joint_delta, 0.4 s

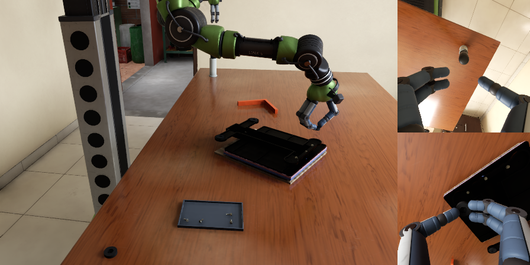R joints 15 21 65 24 -57 137, 629 -329 97, -5 -3 -100, -93 -35 6, 14, tips 0 -16 129, 12 16 131, -12 16 130. L joints 49 11 113 -27 -93 -143, 344 604 292, -1 0 -100, -9 100 0, 47, tips 0 33 129, 12 -31 130, -12 -31 130. Torso joints 738. Base. Camera 302 -1240 511, -2 90 -42, 100 2 -2

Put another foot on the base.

R499511462508530494486t500504498i500496498m500496498 L500500500500500500501t500500500i500500500m500500500 B500500500
